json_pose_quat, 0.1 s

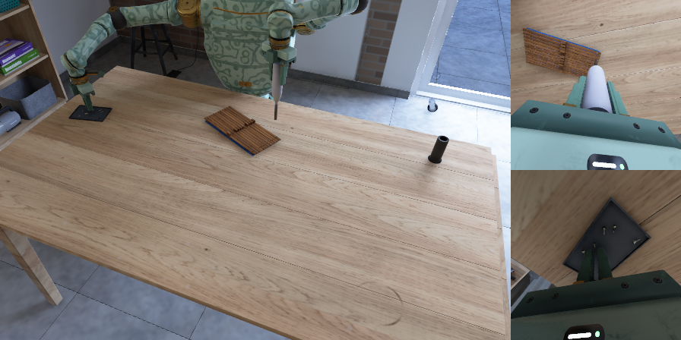R 446 -613 28, 0 0 -100, 62 79 0, 9. L 505 179 272, 0 0 -100, 56 83 0, 36. Base. Camera 1688 298 948, -72 -12 -68, -17 99 1
{"right": {"position": [0.446, -0.613, 0.028], "rotation": [0.001, 0.326, 0.946, -0.002], "gripper": 0.009}, "left": {"position": [0.505, 0.179, 0.272], "rotation": [0.000, -0.295, -0.955, 0.001], "gripper": 0.036}, "base": [0.000, 0.000, 0.000]}

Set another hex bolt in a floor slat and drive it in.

{"right": {"position": [0.446, -0.613, 0.024], "rotation": [0.000, 0.336, 0.942, -0.002]}, "left": {"position": [0.505, 0.179, 0.273], "gripper": 0.026}}
